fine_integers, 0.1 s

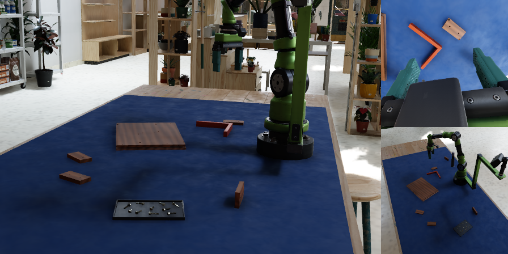R 231 -313 212, 0 0 -100, -64 -77 0, 94. Camera -34 1545 434, 20 -95 -23, -98 -21 2
23055,-31297,21224,-29525,10666,54,9400

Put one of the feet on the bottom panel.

22336,-31969,17524,-27813,14547,49,9400
